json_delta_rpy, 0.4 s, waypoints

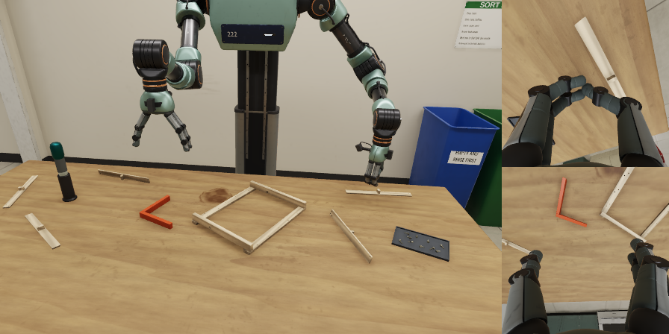R 590 -193 282, 0 0 -100, 0 100 0, 126, tips 0 -75 146, 12 74 147, -12 74 147. L 322 469 69, 0 0 -100, -84 54 0, 0, tips 0 4 138, 12 -7 141, -12 -7 141. Base. Camera 1381 151 605, -90 -11 -43, -12 99 1

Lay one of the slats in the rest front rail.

{"right": {"position": {"x": 0.1, "y": -0.2, "z": -0.1}}, "left": {"position": {"x": -39.0, "y": 40.0, "z": -29.9}, "rotation": {"roll": 0.2, "pitch": -0.1, "yaw": -21.6}, "grip": 0.12, "thumb": {"thumb_x": 0.0, "thumb_y": 13.9, "thumb_z": 7.2}, "index": {"index_x": 0.0, "index_y": -8.8, "index_z": 4.9}, "middle": {"middle_x": 0.0, "middle_y": -8.8, "middle_z": 4.9}}}
